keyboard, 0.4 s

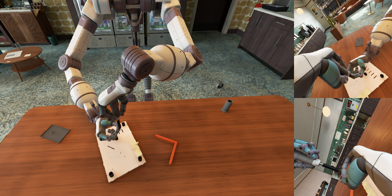R -144 564 367, 95 -21 -21, -20 6 -98, 0, tips 25 50 134, 27 67 136, 9 56 79. L -136 433 365, 6 100 -3, 95 -5 31, 17, tips 24 -38 152, 34 -81 154, 9 -70 152. Base. Camera 1487, -1 68 73, 100 2 0

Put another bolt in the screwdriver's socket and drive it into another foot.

R> thumb -2 0 0 L> a4 f1 s4 x15
